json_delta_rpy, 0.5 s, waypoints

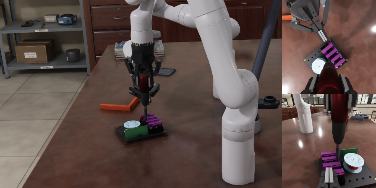R 363 -77 854, -25 90 -34, 96 27 -1, 0. L 358 21 968, 2 -8 -100, -97 24 -4, 37. Camera 175 1571 1524, 12 -92 -36, -99 -10 -7

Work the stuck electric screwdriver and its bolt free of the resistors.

{"right": {"position": {"x": -28.1, "y": 44.4, "z": -8.6}, "rotation": {"roll": 0.0, "pitch": 0.1, "yaw": -0.6}}, "left": {"position": {"x": 0.1, "y": -0.3, "z": 0.9}, "rotation": {"roll": -0.6, "pitch": -0.4, "yaw": 0.0}, "grip": 0.32}}
